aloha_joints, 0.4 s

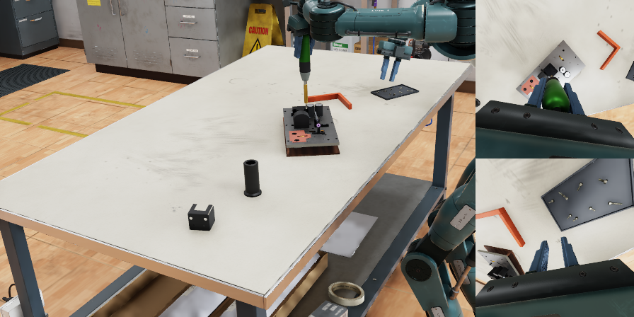R joints 93 71 -124 93 -70 47 57, 436 -374 81, 12 32 -94, -72 -62 -30, 25. L joints 89 17 -82 77 -100 85 -146, 562 26 268, 22 -11 -97, -45 -89 0, 34. Torso joints 421. Base. Camera -280 1661 776, 51 -75 -42, -84 -53 -7
[1.555, 0.293, -1.438, 1.351, -1.753, 1.483, -2.553, 0.31, 1.628, 1.248, -2.168, 1.630, -1.228, 0.820, 0.998, 0.23, 0.421, 0.000, 0.000, 0.000]

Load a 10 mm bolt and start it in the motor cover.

[1.575, 0.294, -1.440, 1.352, -1.736, 1.490, -2.551, 0.00, 1.679, 1.162, -2.232, 1.507, -1.409, 0.965, 1.604, 0.23, 0.415, 0.000, 0.000, 0.000]
